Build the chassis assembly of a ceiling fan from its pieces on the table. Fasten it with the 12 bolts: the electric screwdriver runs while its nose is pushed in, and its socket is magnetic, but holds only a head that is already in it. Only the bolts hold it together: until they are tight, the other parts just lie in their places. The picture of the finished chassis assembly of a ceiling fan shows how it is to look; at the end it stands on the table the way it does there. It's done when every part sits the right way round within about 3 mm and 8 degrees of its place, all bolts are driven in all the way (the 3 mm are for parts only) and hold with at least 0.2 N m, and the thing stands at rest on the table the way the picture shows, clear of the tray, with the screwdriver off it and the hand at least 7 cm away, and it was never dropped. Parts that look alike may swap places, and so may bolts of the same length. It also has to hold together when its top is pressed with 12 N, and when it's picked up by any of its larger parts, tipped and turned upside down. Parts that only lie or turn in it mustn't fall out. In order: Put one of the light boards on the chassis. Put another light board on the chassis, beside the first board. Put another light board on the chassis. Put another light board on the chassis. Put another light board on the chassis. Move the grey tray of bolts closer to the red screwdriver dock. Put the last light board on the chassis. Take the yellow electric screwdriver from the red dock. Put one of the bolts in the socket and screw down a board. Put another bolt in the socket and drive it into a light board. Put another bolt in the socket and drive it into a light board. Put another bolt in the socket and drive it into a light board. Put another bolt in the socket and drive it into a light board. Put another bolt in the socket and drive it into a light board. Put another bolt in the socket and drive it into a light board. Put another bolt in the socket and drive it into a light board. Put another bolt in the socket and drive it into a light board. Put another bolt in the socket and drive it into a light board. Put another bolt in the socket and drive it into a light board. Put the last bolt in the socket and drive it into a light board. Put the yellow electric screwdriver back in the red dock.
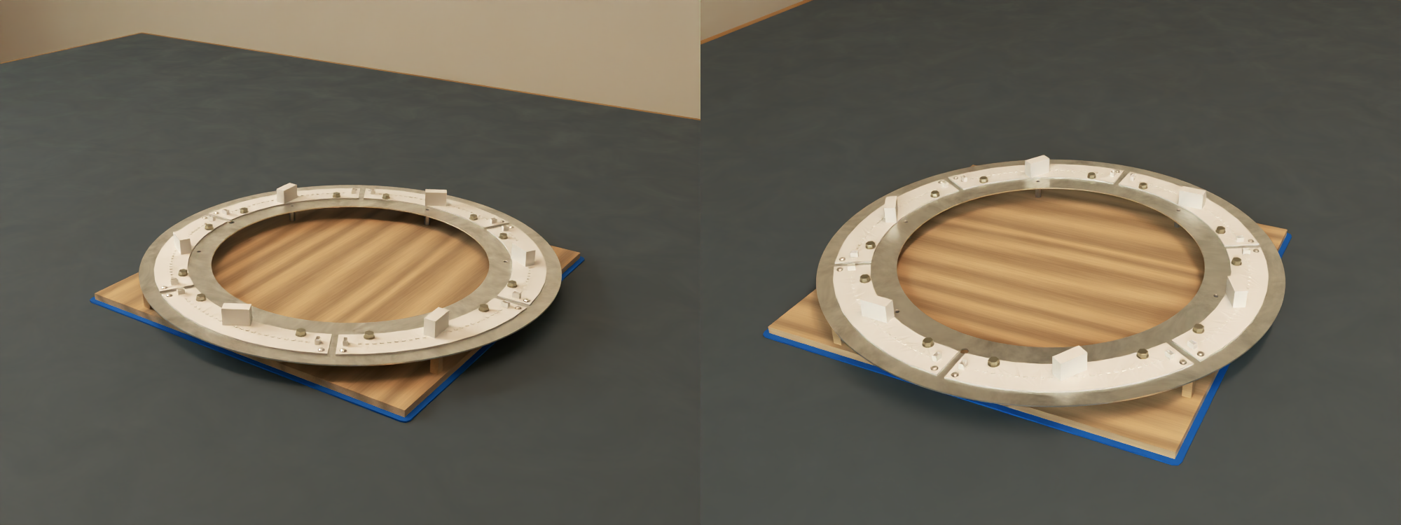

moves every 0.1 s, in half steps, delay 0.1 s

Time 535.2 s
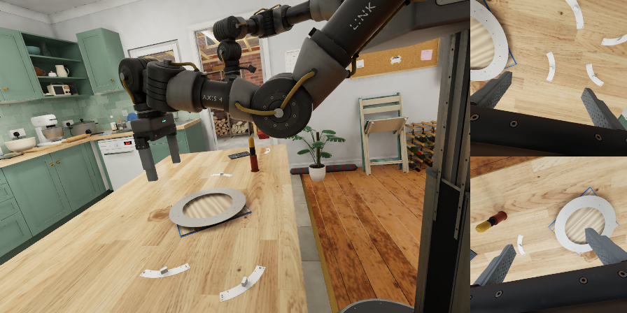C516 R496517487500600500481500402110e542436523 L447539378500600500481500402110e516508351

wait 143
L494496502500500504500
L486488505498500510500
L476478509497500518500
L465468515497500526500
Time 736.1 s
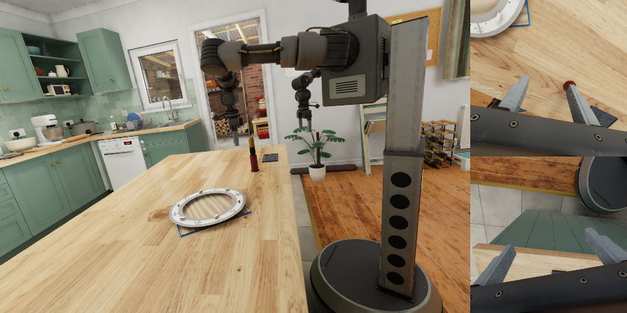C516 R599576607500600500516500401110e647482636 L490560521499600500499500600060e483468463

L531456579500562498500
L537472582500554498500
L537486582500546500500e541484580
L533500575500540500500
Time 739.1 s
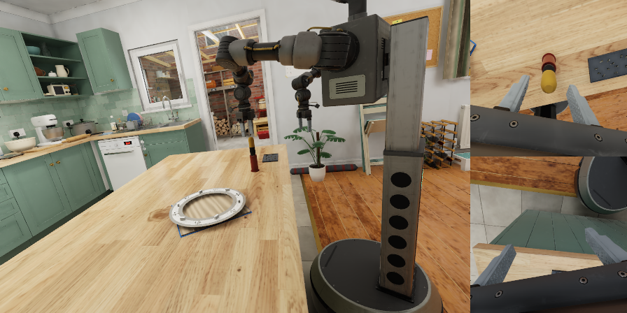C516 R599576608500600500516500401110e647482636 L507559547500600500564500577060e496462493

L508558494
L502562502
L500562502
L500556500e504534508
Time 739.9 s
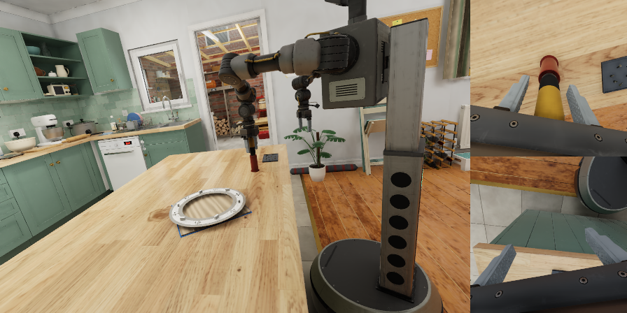C516 R599576608500600500516500401110e647483636 L508580546500600499564501577060e497477496

hold
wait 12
L500500500500500500460
L500500500500500500460
L500500498500500500460
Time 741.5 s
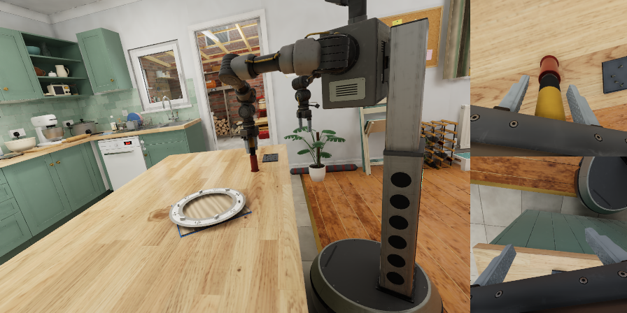C516 R599576608500600500516500401110e647483636 L508581546500600499564501577060e497478496

L500500498500500500460
L500500500500500500460
hold
L498500498
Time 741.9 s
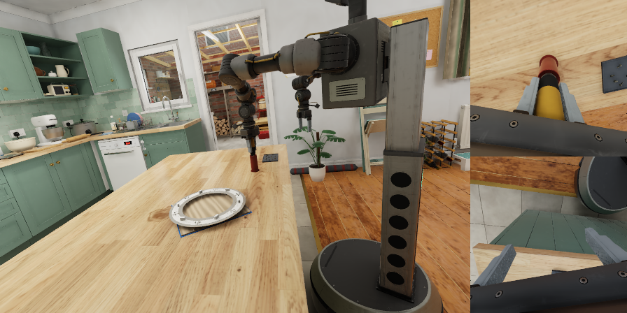C516 R600576608500600500516500401110e647483636 L509581546500600500564500577030e497478496

hold
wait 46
R500500500500500500460
R494500498500492500460 L498492498
R486502493500480500460 L500482498
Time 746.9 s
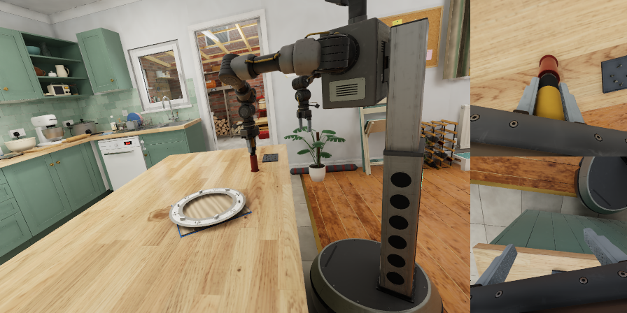C516 R599576608500600500517500401099e647483636 L509581546500600500564500577030e496478496

R472504489500458500460 L500464498
R459506486500438500460 L502446498
R451506484500426500460 L502434496
R445508484500418502461e441498486 L500430496
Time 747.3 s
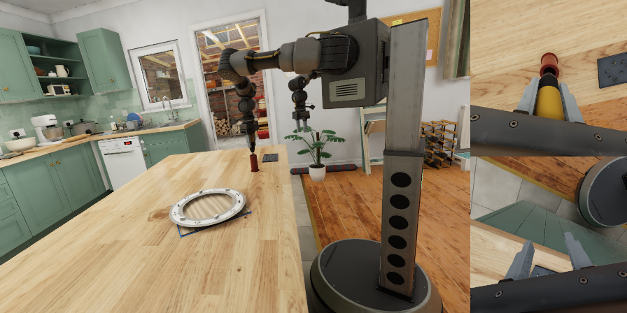C516 R591577605500600500557499418034e638484634 L509570545500600500564501577030e496471494

R443508482500416502500 L498432498
R445506482502418500500 L498436500502500498500
R447510482502418500500 L490452498506500492500
R447510484500416502500 L474468497513500487500
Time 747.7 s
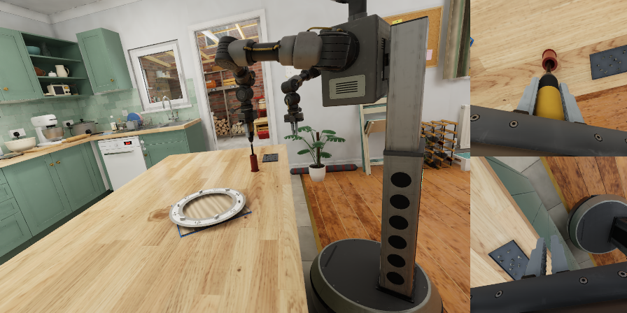C516 R580579602500600500592500460009e627484631 L508558545501600501564499577030e495463491

R447512484500416502500e449496478 L462492494519500479500
R447508486500416500500 L454508494523500471500
R445506484500414500500 L446516492525500467500
R447510482500416502500 L442516488527500469500
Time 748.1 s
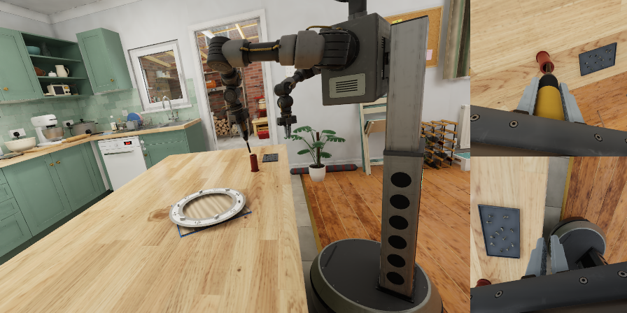C516 R568581598501600500597500522009e616483626 L500557544519597515562477575030e488465478

R447510484500416502500 L442512488527500471500
R447508484500416500500 L446510490525500471500
R447508484500416502500e447488464 L458508494521500477500
R449508484500418502500 L470506497515500485500
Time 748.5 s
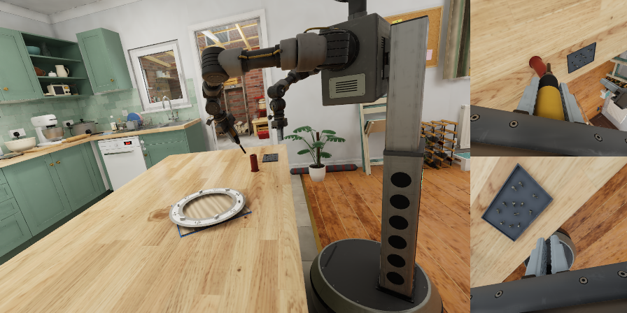C516 R555584594500600500558500581009e601482617 L487560542541585534553447567030e482477463

R451508484502420502500 L484502499506500492500
R451508486500422502500 L496500500502500498500
R462506490500438500500
R476504493500458500500
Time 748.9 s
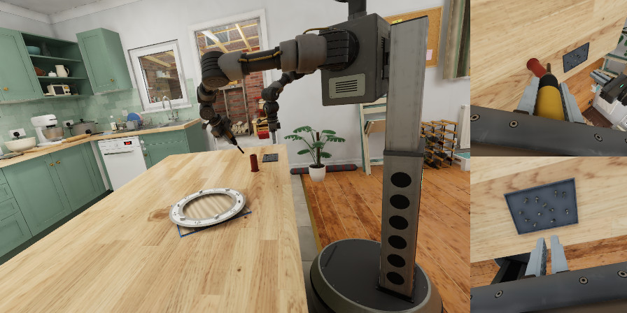C516 R545585591500600500511500599009e594481611 L485561542544582537551444565030e482478462

R488502496500478502500
R496500498
hold
R502500500500500500500
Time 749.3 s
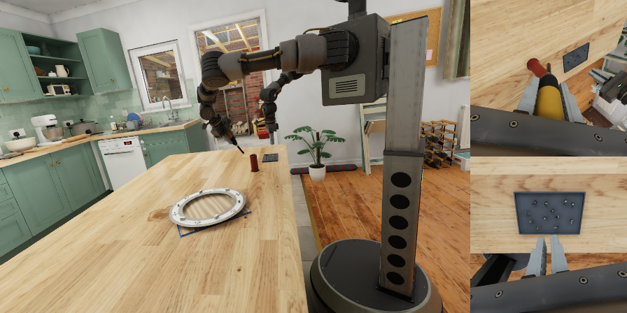C516 R543586591499600500497500600009e591481608 L485561542544582537551444565030e482478462

hold
R500500500
hold
hold
hold
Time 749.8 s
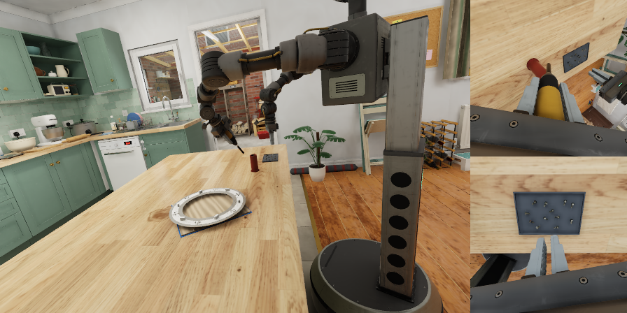C516 R543586591500600500497500600009e591481608 L485561542544582537551444565030e482478462

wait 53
R498508506500508498500
R493520516500520498500
R489538532500536496500
R482554545498548496500
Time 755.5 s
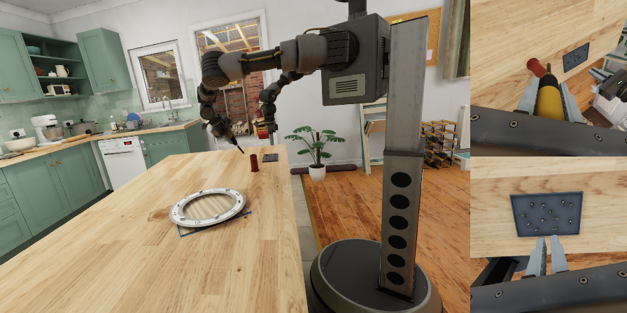C516 R542589593501600500507500600009e590485607 L485561542544582537551444565030e482478462

R480562547498552496500
R482560543500548496500
R489544530502532496500
R495528516502516498500
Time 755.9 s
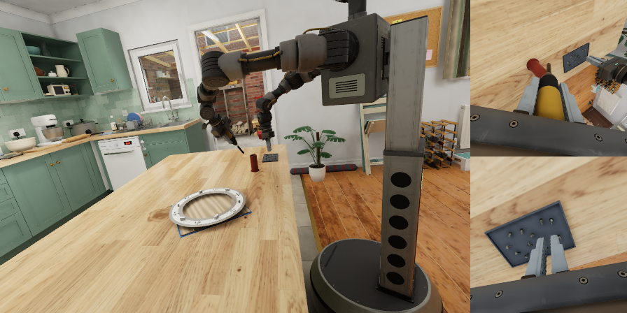C516 R538600602504600498539501592009e587496602 L485561542544582537551444565030e482478462

R498512506
R500502500500502502500
hold
L500498500
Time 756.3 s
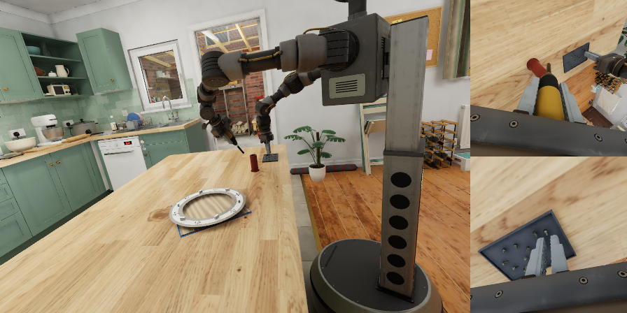C516 R538604604505600498546500589009e586500599 L485561542544582537551444565030e482478462

hold
hold
R500500500
hold
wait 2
